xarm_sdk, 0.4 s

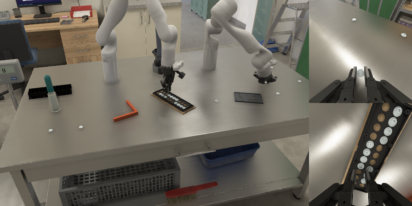R 350 -36 58, 0 0 -100, 74 -67 0, 22. L 352 572 26, -47 53 -70, 74 67 0, 18. Camera 1579 -364 778, -82 17 -54, 21 98 -2
right.set_servo_cartesian([350.2, -35.9, 57.5, -179.9, 0.3, 48.0])
right.set_gripper_position(216)
left.set_servo_cartesian([351.7, 571.7, 25.5, -180.0, -45.3, 131.9])
left.set_gripper_position(178)

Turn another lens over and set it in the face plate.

right.set_servo_cartesian([350.2, -36.1, 57.5, -179.9, 0.2, 48.0])
left.set_servo_cartesian([358.5, 542.1, 49.9, -180.0, -41.1, 129.5])
left.set_gripper_position(134)
